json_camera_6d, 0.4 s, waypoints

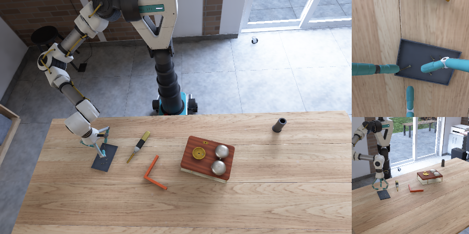R -395 171 1118, 8 49 87, -54 75 -38, 46, tips 0 -30 168, 26 14 168, -26 14 168. Base. Camera 1808, -9 -49 -86
{"arm": {"position": [-0.395, 0.171, 1.118], "rotation": [0.838, 0.436, -0.327, -0.539, 0.754, -0.376], "gripper": 0.046, "thumb": [0.000, -0.030, 0.168], "index": [0.026, 0.014, 0.168], "middle": [-0.026, 0.014, 0.168]}, "base": [0.000, 0.000, 0.000]}

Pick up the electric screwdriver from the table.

{"arm": {"position": [-0.395, 0.171, 1.117], "rotation": [0.839, 0.436, -0.327, -0.538, 0.754, -0.376], "gripper": 0.058, "thumb": [0.000, -0.041, 0.179], "index": [0.035, 0.020, 0.179], "middle": [-0.035, 0.020, 0.179]}, "base": [0.000, 0.000, 0.000]}
